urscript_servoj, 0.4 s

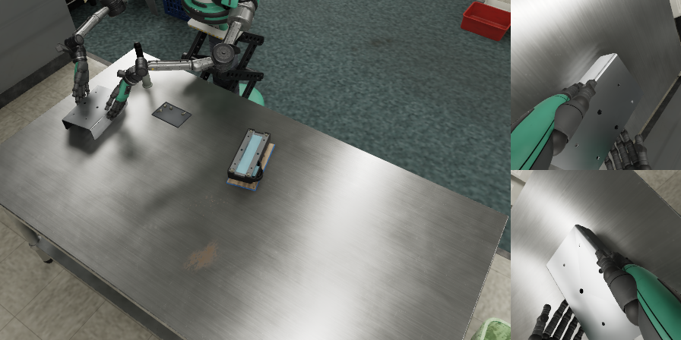R joints 78 35 -60 63 94 -57 84, 710 -115 106, 6 95 -31, 59 -28 -76, 31, tips 55 104 74, 27 145 95, 5 155 99, -18 146 95, -40 123 85. L joints 78 19 -65 70 64 -49 133, 707 -64 112, 30 -93 -22, -45 -35 82, 31, tips 56 -104 74, 27 -144 96, 4 -155 100, -18 -145 97, -40 -123 85. Torso joints 170. Base. Camera 1525 1273 1349, -52 -36 -77, -56 83 -1
servoj([1.3675, 0.6123, -1.0463, 1.0945, 1.6369, -1.0013, 1.4681]) # right
rq_move(173) # right
set_thumb([0.055, 0.104, 0.074]) # right
set_index([0.027, 0.145, 0.095]) # right
set_middle([0.005, 0.155, 0.099]) # right
set_ring([-0.018, 0.146, 0.095]) # right
set_little([-0.040, 0.123, 0.085]) # right
servoj([1.3636, 0.3311, -1.1402, 1.2295, 1.1113, -0.8510, 2.3286]) # left
rq_move(173) # left
set_thumb([0.056, -0.104, 0.074]) # left
set_index([0.027, -0.144, 0.096]) # left
set_middle([0.004, -0.155, 0.100]) # left
set_ring([-0.018, -0.145, 0.097]) # left
set_little([-0.040, -0.123, 0.085]) # left
set_torso([0.170])
set_base([0.000, 0.000, 0.0000])

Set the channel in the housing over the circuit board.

servoj([1.4061, 0.6066, -1.0156, 1.1124, 1.6730, -1.0586, 1.4836]) # right
rq_move(213) # right
set_index([0.027, 0.135, 0.105]) # right
set_middle([0.005, 0.144, 0.111]) # right
set_ring([-0.017, 0.142, 0.101]) # right
set_little([-0.040, 0.121, 0.086]) # right
servoj([1.4046, 0.3352, -1.1177, 1.2541, 1.1835, -0.8578, 2.3037]) # left
rq_move(214) # left
set_index([0.028, -0.138, 0.102]) # left
set_middle([0.005, -0.142, 0.112]) # left
set_ring([-0.017, -0.138, 0.105]) # left
